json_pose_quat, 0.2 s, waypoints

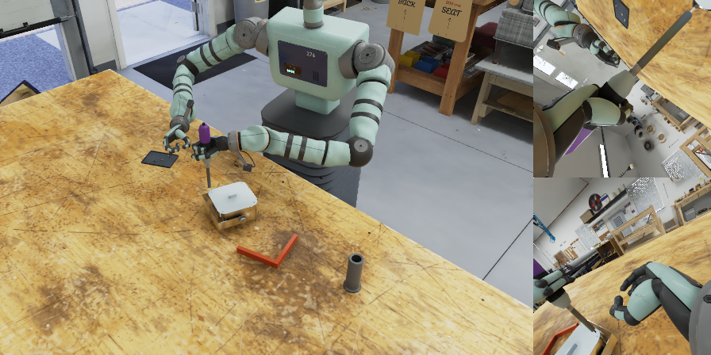R 530 -183 159, 34 91 -22, 94 -35 0, 5, tips 14 27 90, 15 52 91, 5 37 62. L 603 -74 227, 96 -29 -7, 29 95 6, 0, tips 30 -54 86, 16 -30 60, 5 -29 59. Base. Camera 1424 748 1026, -65 -45 -61, -56 83 0
{"right": {"position": [0.530, -0.183, 0.159], "rotation": [0.354, -0.642, -0.446, -0.513], "gripper": 0.005, "thumb": [0.014, 0.027, 0.090], "index": [0.015, 0.052, 0.091], "middle": [0.005, 0.037, 0.062]}, "left": {"position": [0.603, -0.074, 0.227], "rotation": [0.676, 0.130, 0.721, -0.077], "gripper": 0.000, "thumb": [0.030, -0.054, 0.086], "index": [0.016, -0.030, 0.060], "middle": [0.005, -0.029, 0.059]}, "base": [0.000, 0.000, 0.000]}

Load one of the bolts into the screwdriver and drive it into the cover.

{"right": {"position": [0.527, -0.193, 0.171], "rotation": [0.303, -0.690, -0.497, -0.429], "gripper": 0.004, "thumb": [0.015, 0.027, 0.090]}, "left": {"position": [0.602, -0.073, 0.227], "rotation": [0.674, 0.130, 0.723, -0.077], "thumb": [0.028, -0.064, 0.080], "index": [0.018, -0.039, 0.043], "middle": [0.005, -0.038, 0.047]}}
